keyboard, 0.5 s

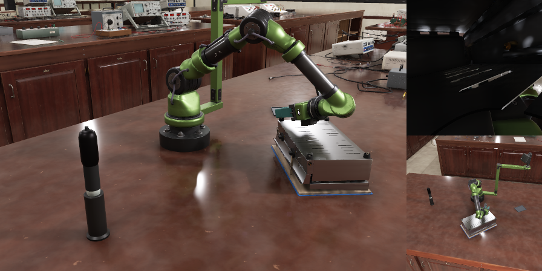R 250 357 1148, -57 32 76, -80 0 -60, 20. Camera 479, 0 35 94, 100 0 0

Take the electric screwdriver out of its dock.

> a12 r14 s6 k3 l3 x10
